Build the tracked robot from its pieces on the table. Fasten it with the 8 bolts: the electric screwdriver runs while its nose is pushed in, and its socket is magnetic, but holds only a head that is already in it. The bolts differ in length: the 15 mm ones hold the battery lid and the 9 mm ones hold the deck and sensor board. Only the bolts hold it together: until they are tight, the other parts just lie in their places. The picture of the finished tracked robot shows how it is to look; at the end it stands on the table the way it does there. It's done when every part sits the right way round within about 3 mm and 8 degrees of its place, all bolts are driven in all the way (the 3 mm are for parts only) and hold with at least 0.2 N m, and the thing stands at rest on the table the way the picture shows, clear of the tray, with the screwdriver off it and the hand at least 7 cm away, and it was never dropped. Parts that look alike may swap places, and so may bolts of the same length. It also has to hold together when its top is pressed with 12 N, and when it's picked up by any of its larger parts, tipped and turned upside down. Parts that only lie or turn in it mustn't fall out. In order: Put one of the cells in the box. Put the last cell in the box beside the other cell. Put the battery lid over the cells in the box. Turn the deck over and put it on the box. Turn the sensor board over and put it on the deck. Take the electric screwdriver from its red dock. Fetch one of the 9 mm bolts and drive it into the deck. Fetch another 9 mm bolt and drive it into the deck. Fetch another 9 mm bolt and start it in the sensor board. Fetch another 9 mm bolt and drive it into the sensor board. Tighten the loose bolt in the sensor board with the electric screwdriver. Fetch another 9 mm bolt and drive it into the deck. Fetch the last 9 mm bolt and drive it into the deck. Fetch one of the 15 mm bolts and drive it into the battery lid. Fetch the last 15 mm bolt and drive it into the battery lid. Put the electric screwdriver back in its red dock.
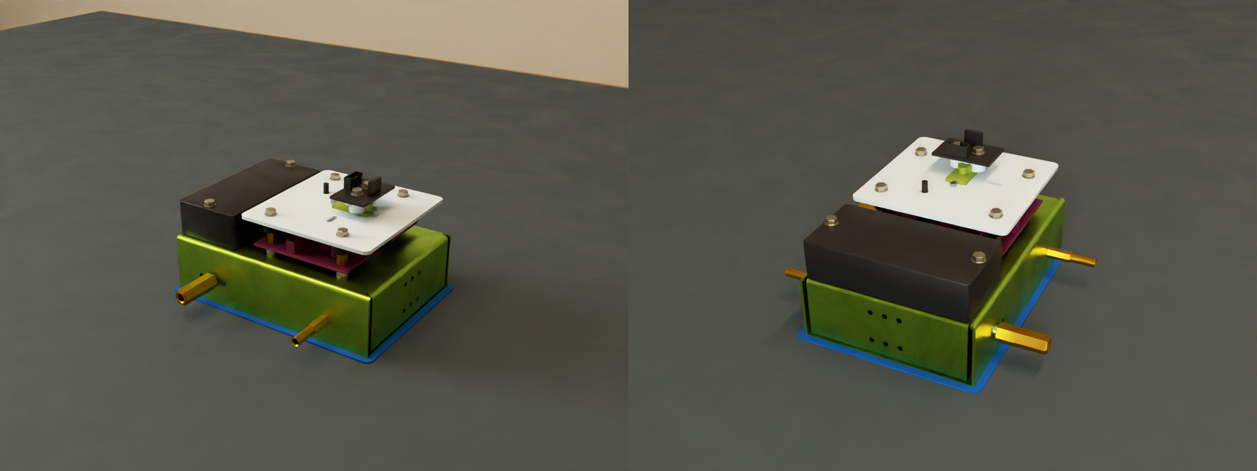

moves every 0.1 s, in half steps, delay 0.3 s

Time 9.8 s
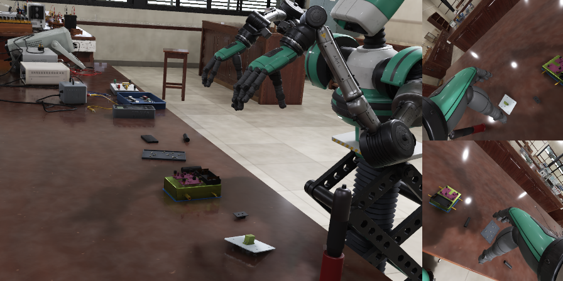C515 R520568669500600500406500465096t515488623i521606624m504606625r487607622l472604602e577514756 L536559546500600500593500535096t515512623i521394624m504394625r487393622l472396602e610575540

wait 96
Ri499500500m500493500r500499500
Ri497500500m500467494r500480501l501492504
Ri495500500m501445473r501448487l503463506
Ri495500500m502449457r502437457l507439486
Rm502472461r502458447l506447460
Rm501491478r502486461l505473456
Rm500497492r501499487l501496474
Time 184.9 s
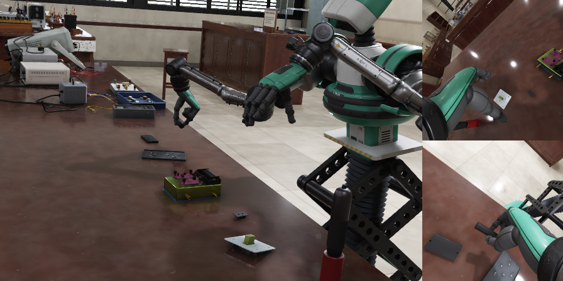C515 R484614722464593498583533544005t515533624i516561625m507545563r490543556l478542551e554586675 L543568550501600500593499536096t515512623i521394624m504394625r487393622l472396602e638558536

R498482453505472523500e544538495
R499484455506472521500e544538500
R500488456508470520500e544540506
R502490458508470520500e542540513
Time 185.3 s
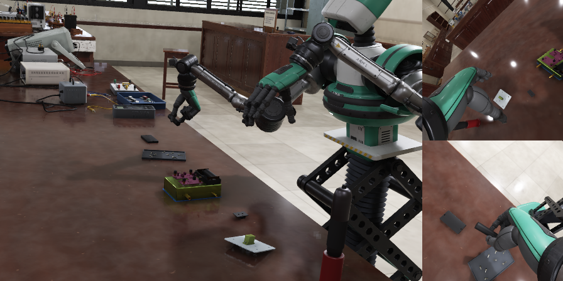C515 R482610712451587493568543559005t515533624i516561625m507545563r490543556l478542551e561592673 L543568550501600500593499536096t515512623i521394624m504394625r487393622l472396602e638558536

R500490459508470520500e540540520
R500490459509468519500e537538525
R502490460511468517500e534536531
R503492462511468517500e531534537
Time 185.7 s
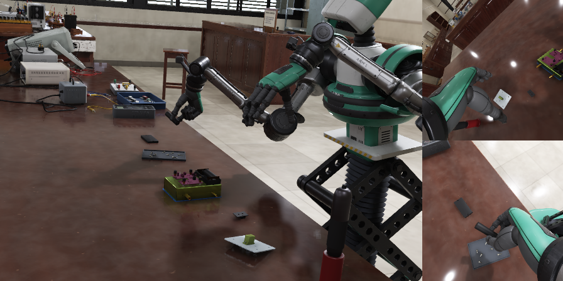C515 R481607701439578485544548576005t515533624i516561625m507545563r490543556l478542551e572602676 L543568550501600500593499536096t515512623i521394624m504394625r487393622l472396602e638558536

R502492460511468517500e528532542
R504494461512468516500e522530548
R504494461514468515500e518528552
R503496462514468512500i503484494e512524554
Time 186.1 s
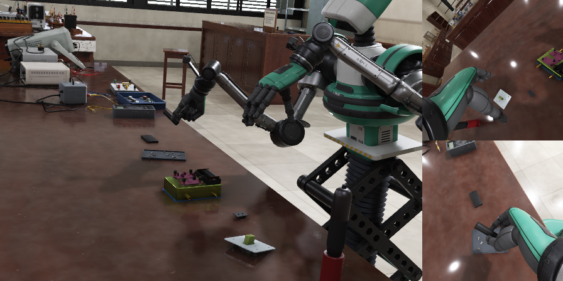C515 R481605693434572478521546586005t515533624i516561625m507545563r490543556l478542551e577608681 L543568550500600500593500536096t515512623i521394624m504394625r487393622l472396602e638558536

R503496462514468512500e506518557
R504494463515468510500e502514558
R504494463515468510500e498510559
R503494462515468510500e491506560
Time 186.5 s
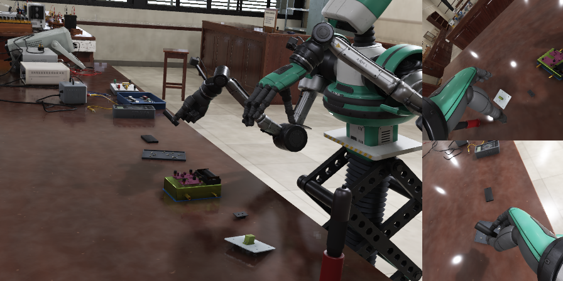C515 R482604684433568469496538592005t515533624i516561625m507545563r490543556l478542551e581614691 L543568550500600500593500536096t515512623i521394624m504394625r487393622l472396602e638558536

R503496462517466509500e486502559
R503494462518466508500e481496556
R504494463517468506500e478492550
R506494462518468505500
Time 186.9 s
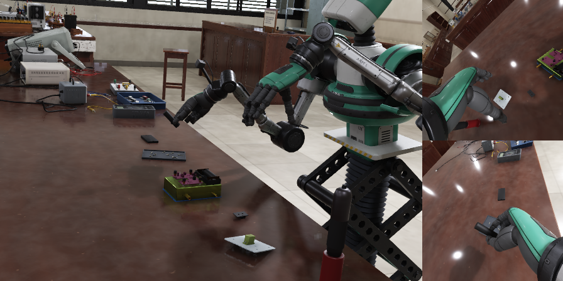C515 R483603676436567462472526592005t515533624i516561625m507545563r490543556l478542551e581616704 L543568550500600500593500536096t515512623i521394624m504394625r487393622l472396602e638558536

R504494461520468506500
R503494462520468506500
R503496462520470504500
R503494462521470502500
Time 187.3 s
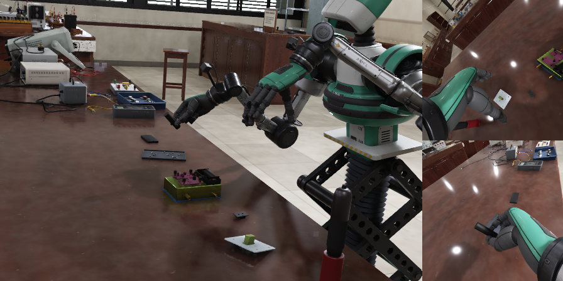C515 R484602666444570456447510584005t515533624i516561625m507545563r490543556l478542551e576614714 L543568550500600500593500536096t515512623i521394624m504394625r487393622l472396602e638558536

R502494460521470502500
R503494462521470502500e474486510
R503494462523470501500
R506496462524470500500
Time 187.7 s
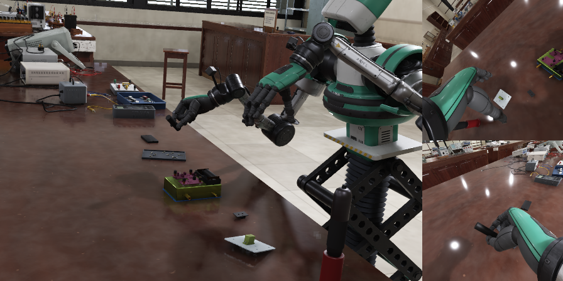C515 R485601659451575456431497572005t515533624i516561625m507545563r490543556l478542551e574613716 L543568550500600500593500536096t515512623i521394624m504394625r487393622l472396602e638558536

R507498461523472498500t502517494
R507498461523472498500
R509498459524472497500
R510500461524472497500
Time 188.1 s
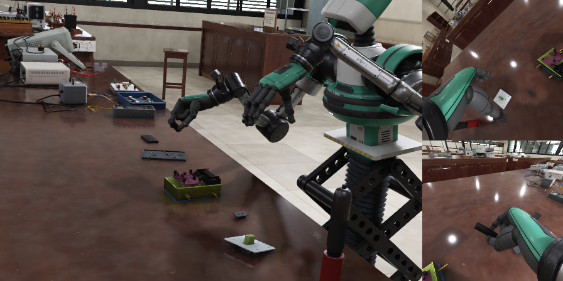C515 R486601651460582459417486554005t515533624i516561625m507545563r490543556l478542551e568610717 L543568550500600500593500536096t515512623i521394624m504394625r487393622l472396602e638558536

R510498461524474497500
R510498461526474495500
R510500458527474494500
R511502459527474494500
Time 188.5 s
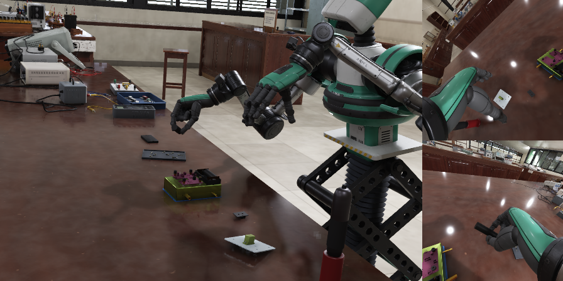C515 R488601641470590469407480530004t515533624i516561625m507545563r490543556l478542551e561606713 L543568550500600500593500536096t515512623i521394624m504394625r487393622l472396602e638558536

R513504461526476492500
R516508461527476491500e476474474
R517508460527476491500
R518510461527478491500e470466473
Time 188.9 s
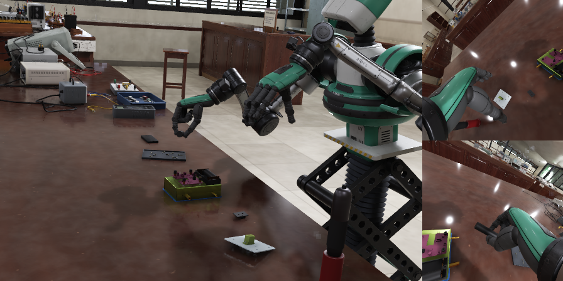C515 R490602634478596481403480511004t515533624i516561625m507545563r490543556l478542551e557603709 L543568550500600500593500536096t515512623i521394624m504394625r487393622l472396602e638558536

R521512461527478488500e467460476
R521516464529480487500t503516494e467456473
R524518464529482487500e477460467
R528522463529482487500
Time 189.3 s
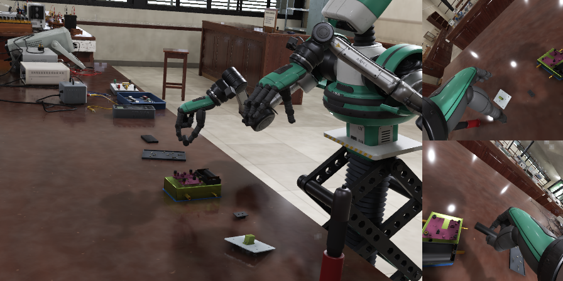C515 R494604626486599498401486490004t515533624i516561625m507545563r490543556l478542551e552597703 L543568550500600500593500536096t515512623i521394624m504394625r487393622l472396602e638558536

R531522460529482487500t502516495
R533524462529482487500
R532522464527484485500
R527520470523486487500
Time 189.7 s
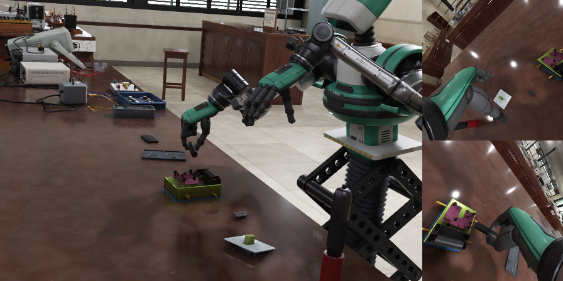C515 R500609618495598521404501473004t516533623i516561625m507545563r490543556l478542551e547587692 L543568550500600500593500536096t515512623i521394624m504394625r487393622l472396602e638558536

R519514480517490492500
hold
R503500497
hold
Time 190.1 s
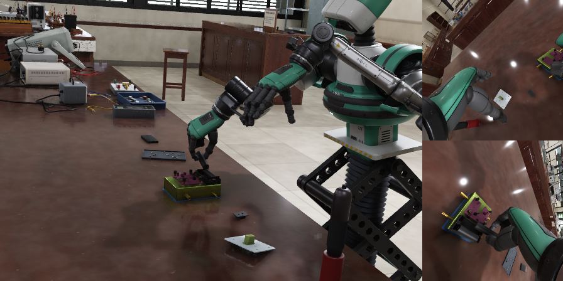C515 R506613612502592539408517465005t516533624i516561625m507545563r490543556l478542551e549584682 L543568550500600500593500536096t515512623i521394624m504394625r487393622l472396602e638558536

hold
hold
hold
hold
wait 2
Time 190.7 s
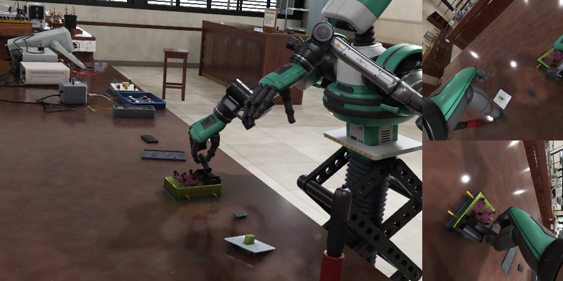C515 R507614611501591541408517464005t516533624i516561625m507545563r490543556l478542551e549584682 L543568550500600500593500536096t515512623i521394624m504394625r487393622l472396602e638558536

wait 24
R500502500
R500508500497500500500
R500510500496498501500
R497510500
R497510500499500501500
R500510500
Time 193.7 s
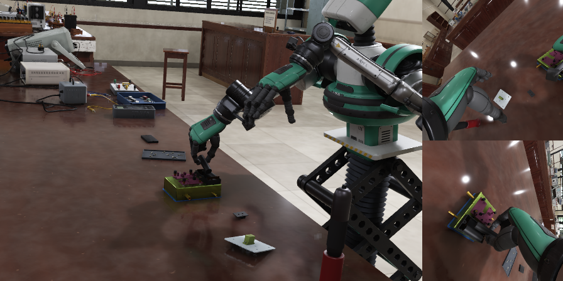C515 R507615611501592539408517463005t516533624i516561625m507545563r490543556l478542551e549584682 L543568550500600500593500536096t515512623i521394624m504394625r487393622l472396602e639558536

R500510500
R500510500
R500510500
R500510500
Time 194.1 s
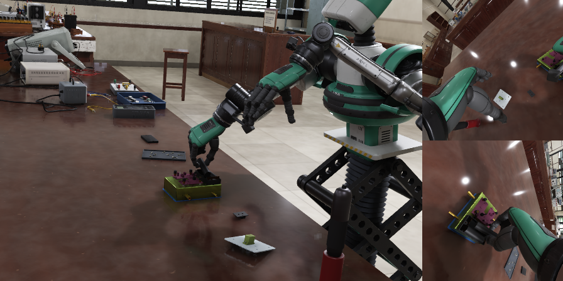C515 R507618611500592538408516463005t516533624i516561625m507545563r490543556l478542551e549585683 L543568550500600500593500536096t515512623i521394624m504394625r487393622l472396602e639558536

R500510500
R500510500
R500506500
R501498501
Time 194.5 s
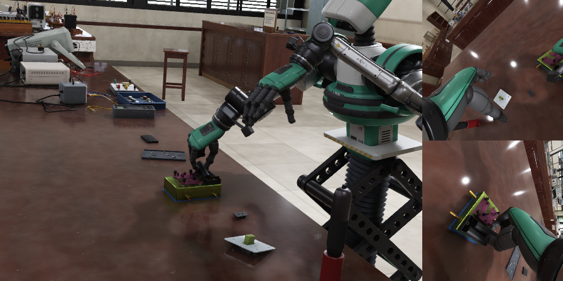C515 R506620611500592539408516463005t516533624i516561625m507545563r490543556l478542551e550586683 L543568550500600500593500536096t515512623i521394624m504394625r487393622l472396602e639558536

hold
hold
hold
hold
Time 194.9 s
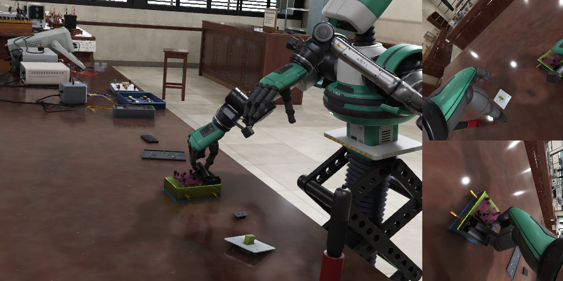C515 R507620611500592538408516463005t516533624i516561625m507545563r490543556l478542551e550586683 L543568550500600500593500536096t515512623i521394624m504394625r487393622l472396602e639558536

hold
R500500500
Rt501509497i501491497
Rt500501500i500499500
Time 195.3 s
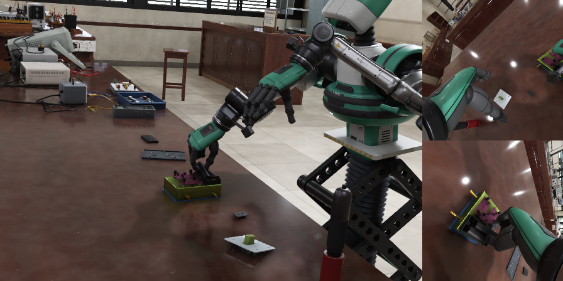C515 R507620611500592538408516463005t516533624i516561625m507545563r490543556l478542551e550586683 L543568550500600500593500536096t515512623i521394624m504394625r487393622l472396602e638558536

R500498500t500499500i500501500
Rt500498500i500501500
Ri500501500
hold
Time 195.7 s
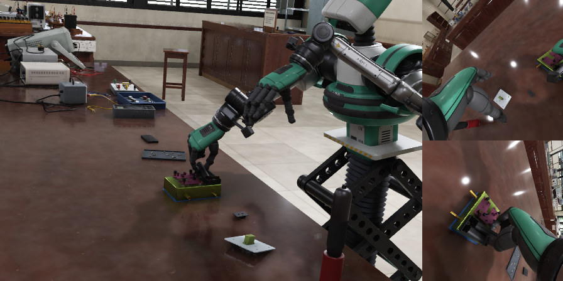C515 R507620611500592538408516463006t516532624i516562625m507545563r490543556l478542551e550586683 L543568550500600500593500536096t515512623i521394624m504394625r487393622l472396602e639558536

Rt500497500i500503500
R501498501
Rt500497500i500503500m500499502r500499502l500499501
Rt500497500m500499506r500499504l501498503
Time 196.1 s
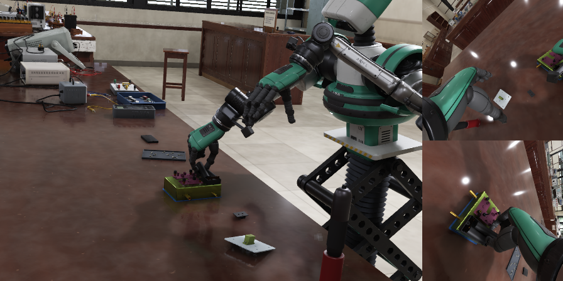C515 R506620611500592538408516463009t516530624i516564625m507545563r490543556l478542551e550586683 L543568550500600500593500536096t515512623i521394624m504394625r487393622l472396602e638558536

R499496501i499502500l501498505
R497490506m499500506r500499506l500499503
R495484513m499500506
R492484521m500500502r500499505l500500502
